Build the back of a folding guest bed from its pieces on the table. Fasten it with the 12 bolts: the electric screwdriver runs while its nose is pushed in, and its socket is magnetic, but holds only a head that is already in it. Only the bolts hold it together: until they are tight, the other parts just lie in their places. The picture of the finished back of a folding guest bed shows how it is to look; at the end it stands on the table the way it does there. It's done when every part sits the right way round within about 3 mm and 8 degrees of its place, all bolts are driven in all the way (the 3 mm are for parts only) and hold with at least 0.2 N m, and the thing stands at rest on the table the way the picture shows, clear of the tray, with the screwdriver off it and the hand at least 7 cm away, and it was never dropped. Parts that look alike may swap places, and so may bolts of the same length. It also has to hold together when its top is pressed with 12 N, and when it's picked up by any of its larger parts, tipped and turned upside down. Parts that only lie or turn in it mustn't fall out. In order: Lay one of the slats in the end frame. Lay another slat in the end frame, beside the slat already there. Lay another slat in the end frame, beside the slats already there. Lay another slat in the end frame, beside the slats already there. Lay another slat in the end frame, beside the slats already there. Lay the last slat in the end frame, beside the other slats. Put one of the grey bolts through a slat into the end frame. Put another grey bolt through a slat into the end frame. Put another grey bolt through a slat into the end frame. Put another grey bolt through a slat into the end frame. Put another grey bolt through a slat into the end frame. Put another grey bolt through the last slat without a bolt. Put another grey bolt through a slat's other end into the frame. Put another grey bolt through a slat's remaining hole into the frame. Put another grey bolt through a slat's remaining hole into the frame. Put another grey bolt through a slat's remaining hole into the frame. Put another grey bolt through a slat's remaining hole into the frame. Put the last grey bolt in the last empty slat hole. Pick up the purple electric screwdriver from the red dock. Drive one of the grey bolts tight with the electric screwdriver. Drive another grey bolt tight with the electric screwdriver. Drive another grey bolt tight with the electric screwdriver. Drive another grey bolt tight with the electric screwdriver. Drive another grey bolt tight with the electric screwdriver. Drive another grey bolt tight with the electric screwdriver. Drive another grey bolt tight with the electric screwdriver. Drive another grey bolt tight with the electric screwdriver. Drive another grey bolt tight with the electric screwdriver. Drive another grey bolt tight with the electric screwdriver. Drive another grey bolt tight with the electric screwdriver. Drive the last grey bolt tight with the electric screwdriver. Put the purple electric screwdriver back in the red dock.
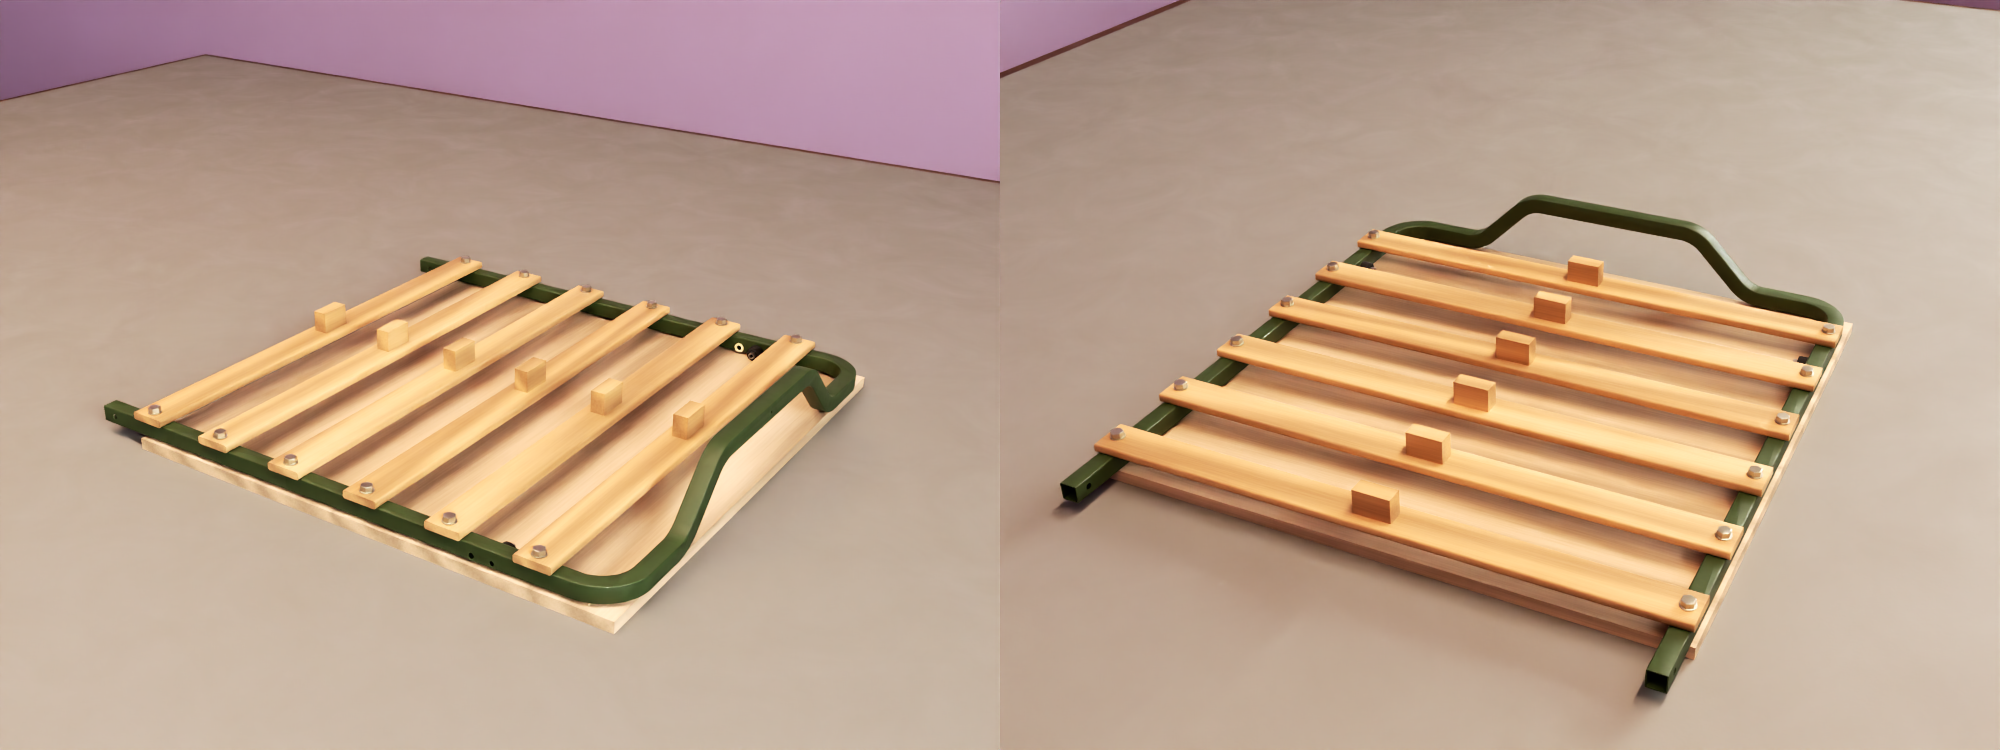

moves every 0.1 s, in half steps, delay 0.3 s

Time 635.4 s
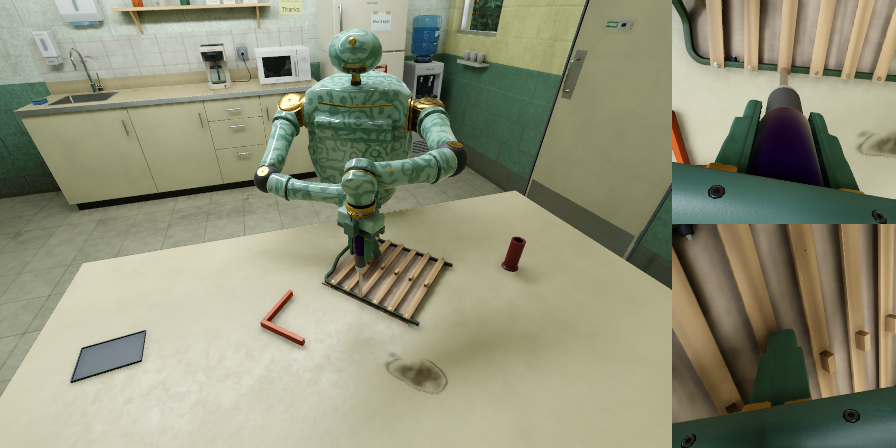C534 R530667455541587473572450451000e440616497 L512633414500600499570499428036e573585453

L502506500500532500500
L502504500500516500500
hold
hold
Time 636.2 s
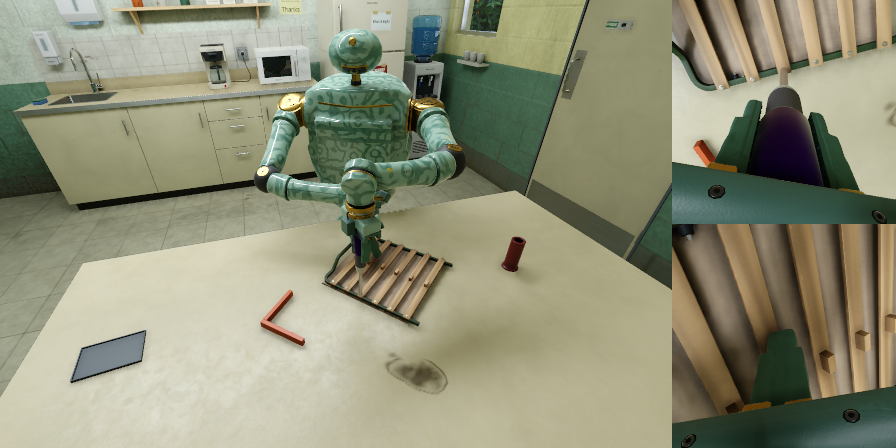C534 R530667455541587473572450451000e440616497 L512633414501600500547499412036e572587453

L502508500
hold
hold
hold
hold
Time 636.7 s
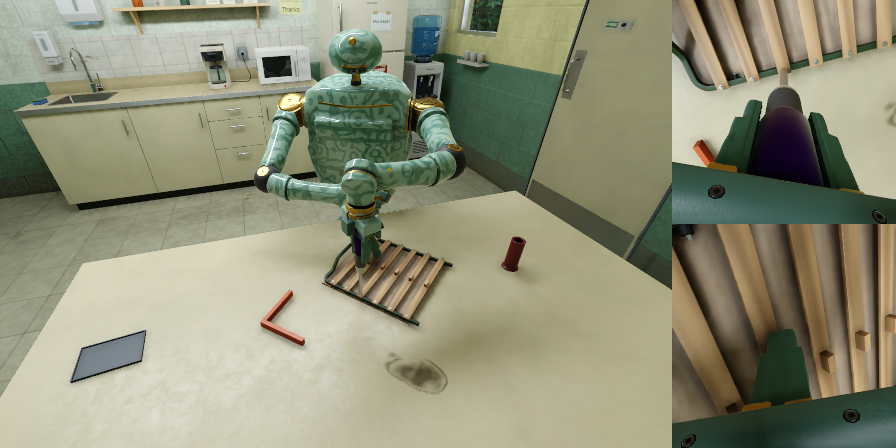C534 R530667455541587473572450451000e440616497 L512633414501600499547499412036e572587453

hold
hold
hold
L502508500
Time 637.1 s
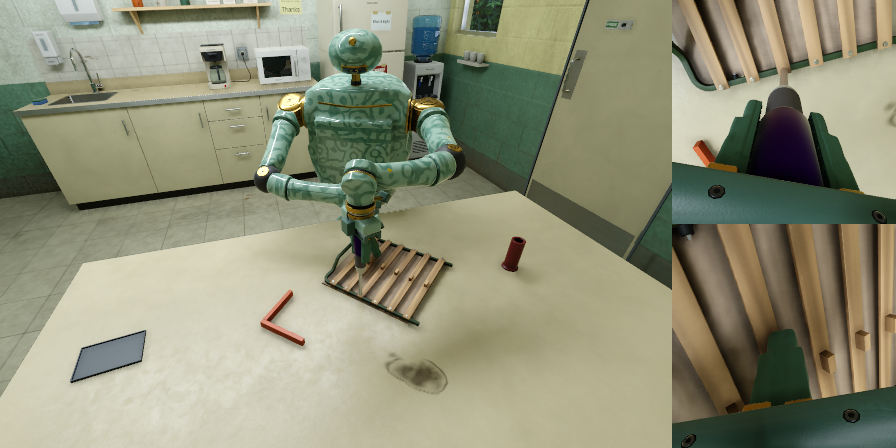C534 R530667455541587473572450451000e440616497 L512633414501600499547499412036e572587453

hold
hold
hold
hold
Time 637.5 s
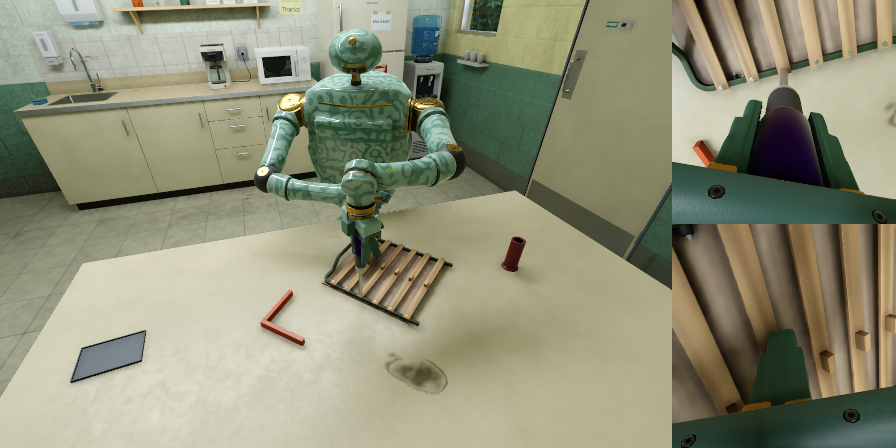C534 R530667455541587473572450451000e440616497 L512633414501600499547499412036e572587453

hold
hold
hold
hold
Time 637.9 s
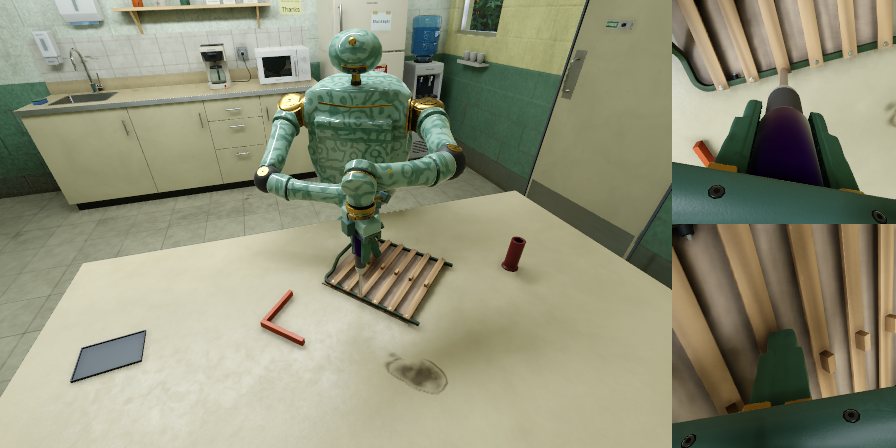C534 R530667455541587473572450451000e440616497 L512633414501600499547499412036e572587453

hold
hold
hold
L500508500
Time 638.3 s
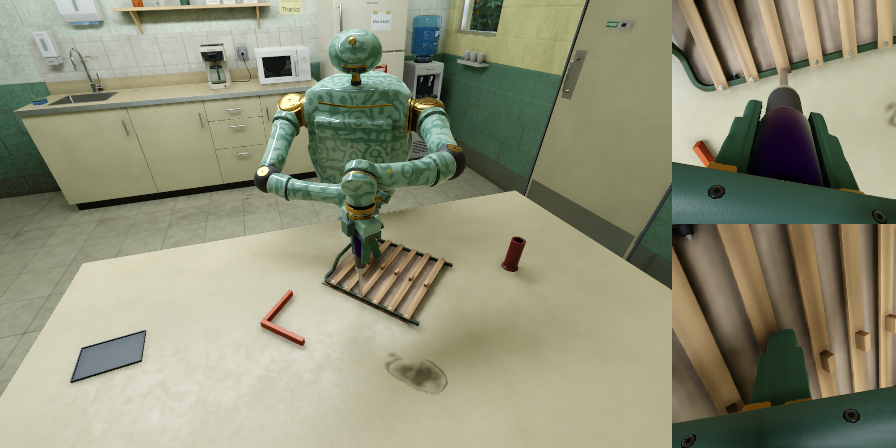C534 R530667455541587473572450451000e440616497 L512634414501600499547499412036e572587453

hold
hold
L502506500
hold
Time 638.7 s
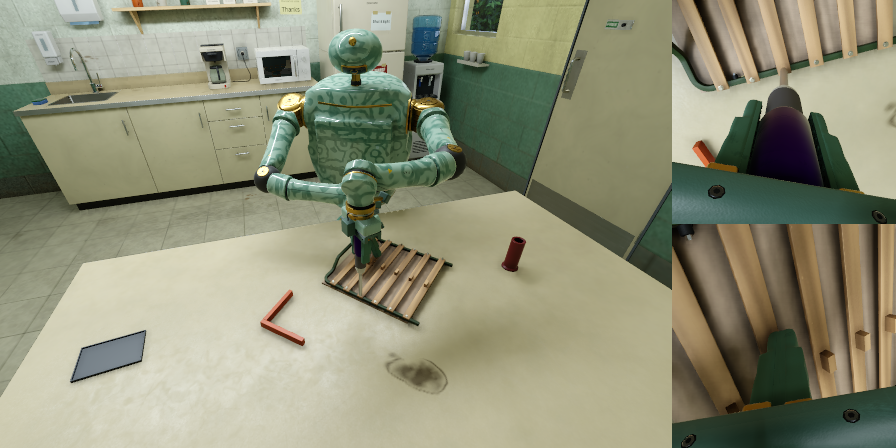C534 R530667455541587473572450451000e440616497 L512634414501600500548499412036e572587453

hold
hold
Le507484496
hold
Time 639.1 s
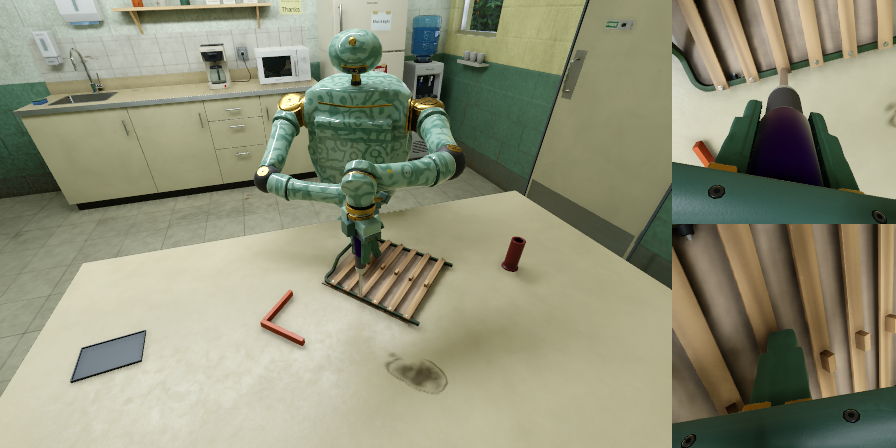C534 R530667455541587473572450451000e440616497 L512634414501600500547499412036e572587453

hold
hold
hold
L500500500
